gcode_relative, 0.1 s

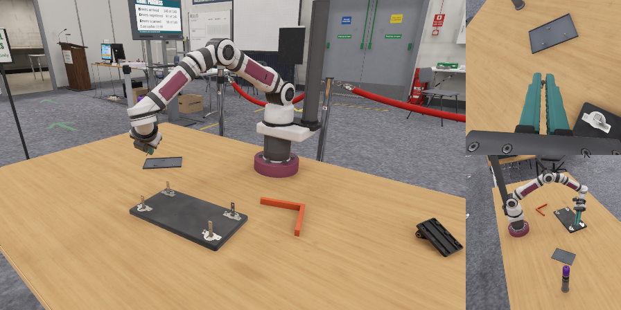R 395 -242 898, -45 -61 -66, -47 78 -41, 6. Camera 907 504 1232, -73 -57 -38, -62 79 0

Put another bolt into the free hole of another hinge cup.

G91 G1 X6.7 Y9.0 Z-0.5 A-0.6 B2.5 C3.0 S0.2
